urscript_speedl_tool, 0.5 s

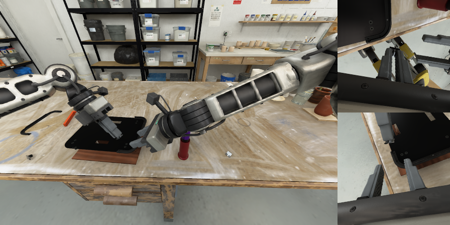R -99 290 247, -77 61 20, 26 1 96, 38. L -178 289 268, 51 84 -17, 79 -54 -30, 8. Base. Head -11 37. Camera 468, 0 60 80, 100 0 0

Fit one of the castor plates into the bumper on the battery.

speedl(in_tool([0.019, 0.019, -0.089, -0.19, -0.58, 0.30]), a=5) # right
rq_move(166) # right
speedl(in_tool([0.008, -0.027, 0.026, 0.24, -0.21, 0.63]), a=5) # left
rq_move(239) # left
set_base([0.000, 0.000, 0.000])
set_head([0.00, 0.00])
